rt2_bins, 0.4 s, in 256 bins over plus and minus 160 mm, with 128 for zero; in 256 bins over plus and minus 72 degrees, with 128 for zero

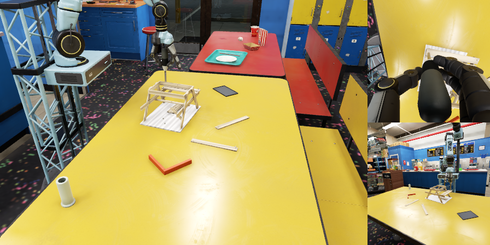R 503 168 244, 2 1 -100, 99 -11 2, 24, tips 0 -22 175, 30 18 177, 0 26 178, -30 95 177. Base. Camera 826 -1326 729, -12 86 -49, 99 14 -1

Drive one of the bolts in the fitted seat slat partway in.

0 124 130 129 128 128 79 240 128 128 128 128 128 128 128 128 128 128 128 128 128 128 128
